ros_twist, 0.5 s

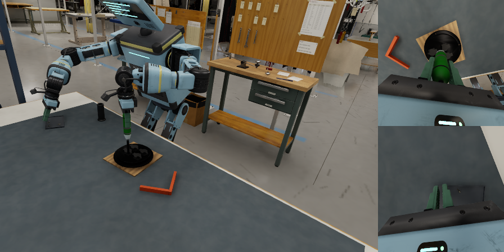R 623 -248 817, 37 -10 -92, -27 -96 -1, 9. L 520 311 968, -1 0 -100, -51 -86 0, 33. Base. Camera 1126 1044 1466, -74 -49 -47, -59 80 10

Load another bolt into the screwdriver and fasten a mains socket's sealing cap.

right_twist: {linear: {x: 0.000, y: 0.000, z: 0.000}, angular: {x: 0.00, y: 0.00, z: 0.00}}
right_gripper: {position: 0.010}
left_twist: {linear: {x: -0.002, y: -0.001, z: -0.003}, angular: {x: 0.00, y: 0.00, z: 0.00}}
left_gripper: {position: 0.000}
cmd_vel: {linear: {x: 0.000, y: 0.000}, angular: {z: 0.000}}
